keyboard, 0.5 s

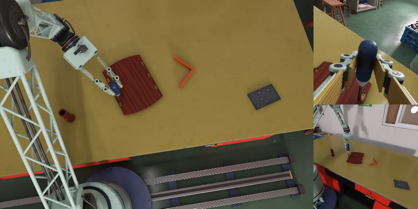R -197 1031 402, 66 47 -59, -66 -1 -75, 35. Base. Camera 1235, -1 95 30, 100 1 0

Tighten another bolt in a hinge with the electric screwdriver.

> a1 f2 s9 x9
